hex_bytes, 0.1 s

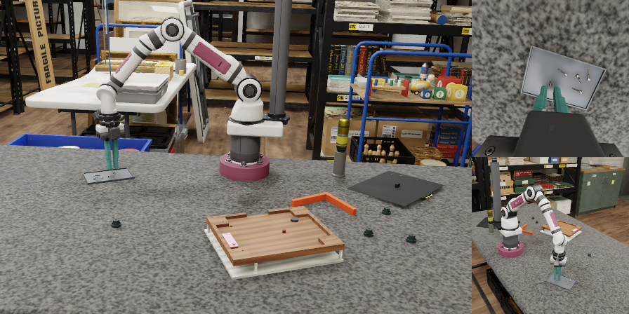R -384 578 1539, 2 100 -3, -80 0 -60, 11. Camera 608, 1 33 94, 100 -4 0

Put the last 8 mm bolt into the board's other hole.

8017FA820800800800DC9
